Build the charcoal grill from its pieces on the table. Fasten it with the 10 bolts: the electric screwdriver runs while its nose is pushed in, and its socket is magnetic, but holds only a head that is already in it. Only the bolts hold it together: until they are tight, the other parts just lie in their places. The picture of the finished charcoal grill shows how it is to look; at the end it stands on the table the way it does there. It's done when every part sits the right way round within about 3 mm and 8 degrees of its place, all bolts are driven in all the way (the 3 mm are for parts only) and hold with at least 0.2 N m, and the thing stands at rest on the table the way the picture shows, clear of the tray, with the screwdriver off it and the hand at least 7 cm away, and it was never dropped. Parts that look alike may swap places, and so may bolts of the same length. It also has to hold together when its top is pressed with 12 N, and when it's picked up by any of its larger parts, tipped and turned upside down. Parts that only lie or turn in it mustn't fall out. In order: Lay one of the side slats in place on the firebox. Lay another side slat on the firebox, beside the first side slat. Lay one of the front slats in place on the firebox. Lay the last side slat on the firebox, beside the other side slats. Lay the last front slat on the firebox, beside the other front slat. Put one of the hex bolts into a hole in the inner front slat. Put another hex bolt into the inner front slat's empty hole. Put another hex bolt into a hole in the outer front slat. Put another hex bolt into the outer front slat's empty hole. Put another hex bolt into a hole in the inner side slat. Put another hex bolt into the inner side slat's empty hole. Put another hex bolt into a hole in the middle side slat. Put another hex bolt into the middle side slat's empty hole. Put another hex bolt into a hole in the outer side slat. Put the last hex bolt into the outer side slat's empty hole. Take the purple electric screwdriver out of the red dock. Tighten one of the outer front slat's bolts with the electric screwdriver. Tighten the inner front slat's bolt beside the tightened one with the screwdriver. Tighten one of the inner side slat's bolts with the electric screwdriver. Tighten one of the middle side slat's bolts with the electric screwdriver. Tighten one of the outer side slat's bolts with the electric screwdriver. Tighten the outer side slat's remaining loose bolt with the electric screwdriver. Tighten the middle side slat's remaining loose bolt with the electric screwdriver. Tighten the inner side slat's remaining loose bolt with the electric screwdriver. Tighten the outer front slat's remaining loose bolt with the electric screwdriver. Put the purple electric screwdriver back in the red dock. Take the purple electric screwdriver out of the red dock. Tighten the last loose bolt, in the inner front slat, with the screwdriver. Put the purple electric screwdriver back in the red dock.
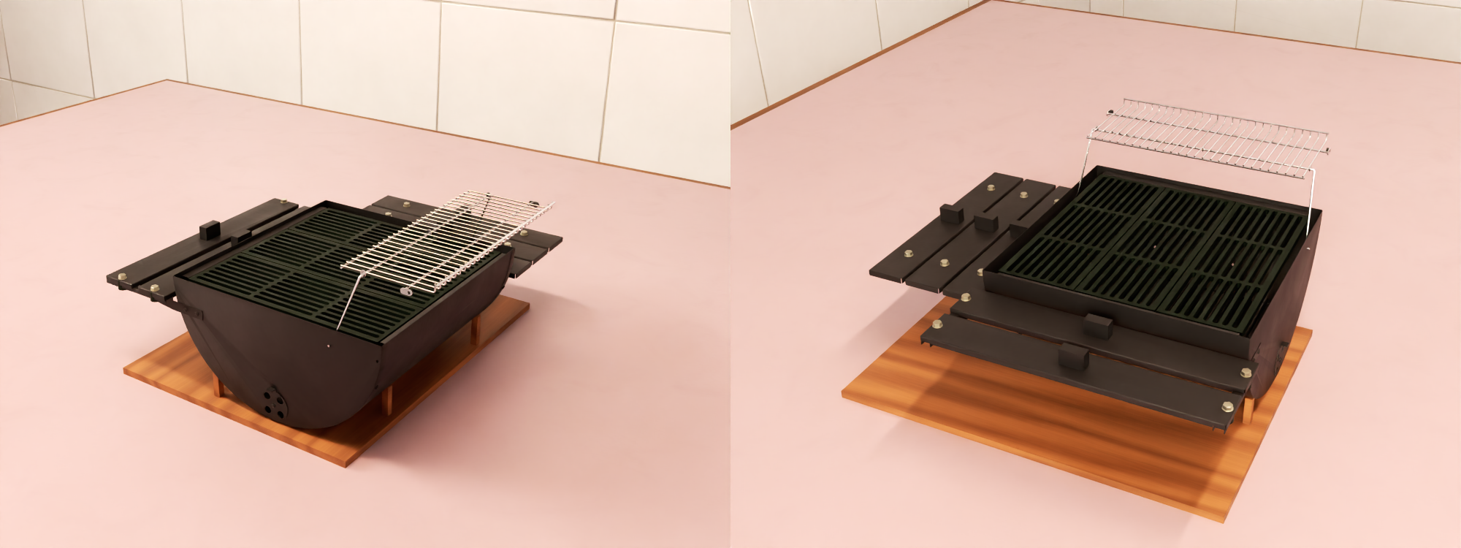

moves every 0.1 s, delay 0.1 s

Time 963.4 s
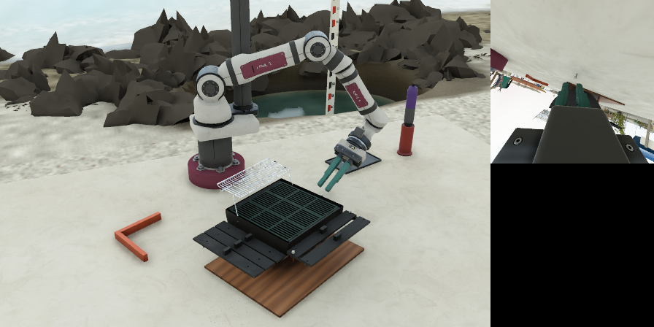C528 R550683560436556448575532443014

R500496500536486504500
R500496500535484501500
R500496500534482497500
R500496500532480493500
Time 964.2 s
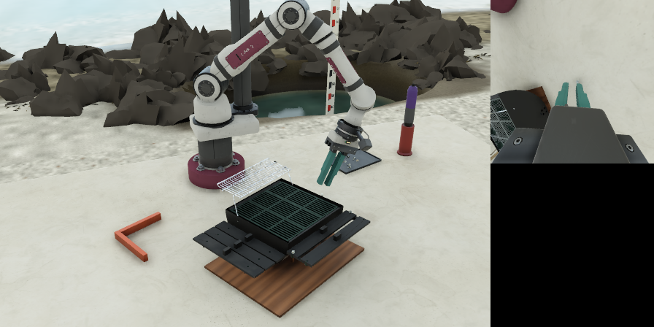C528 R550681560465593491587536535014

R500499500511480484500
R500500500507483485500
R500501500505485486500
R500503500502488489500
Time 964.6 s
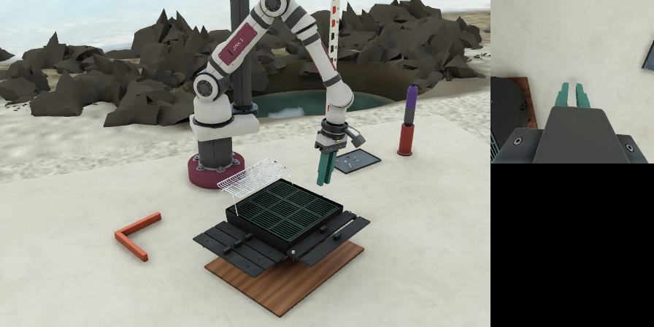C528 R550680560489599499578509562014

R500504500500492492500
R500503500500495496500
hold
R499501500500500500500
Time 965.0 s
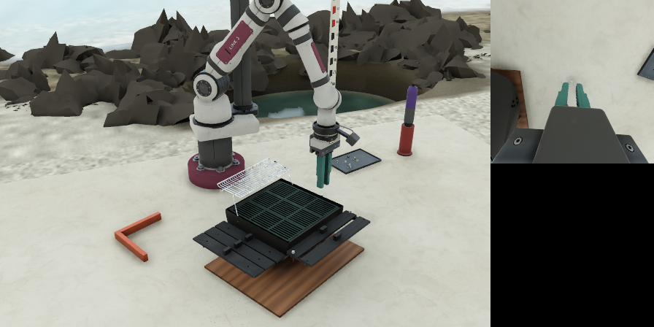C528 R550682560499600500571501571014

hold
R500500500
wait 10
R500502500
R499506500
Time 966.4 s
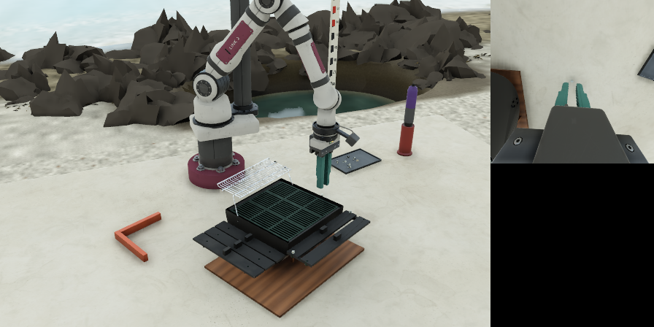C528 R550682560499600500571501570014

R499510499
R500512499
R500511500
R500508501
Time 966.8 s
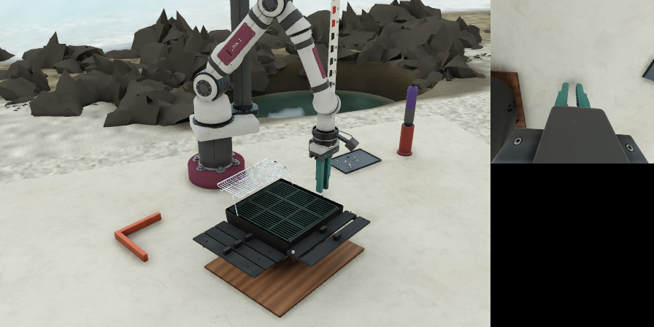C528 R549686560499600500571501571014

R500505501
R500503500
R500502500
hold
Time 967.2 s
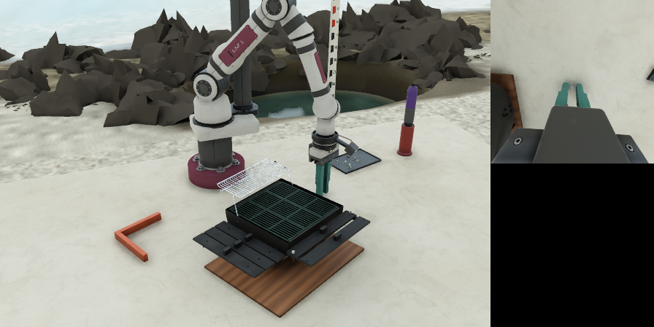C528 R549688560499600500571501571014

R501501500
hold
hold
R500500499500500500497
